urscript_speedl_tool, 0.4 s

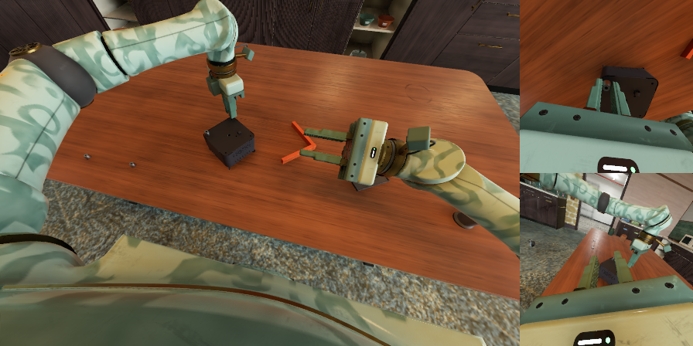R 92 259 214, -97 1 25, 21 -53 82, 28. L -89 368 429, 0 100 -1, 55 0 -84, 17. Base. Head 14 60. Camera 482, 0 87 50, 100 0 0

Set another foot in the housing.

speedl(in_tool([0.000, 0.000, 0.000, 0.00, 0.00, 0.00]), a=5) # right
rq_move(190) # right
speedl(in_tool([-0.005, 0.001, 0.041, 0.00, 0.00, 0.00]), a=5) # left
rq_move(224) # left
set_base([0.000, 0.000, 0.000])
set_head([0.00, 0.00])
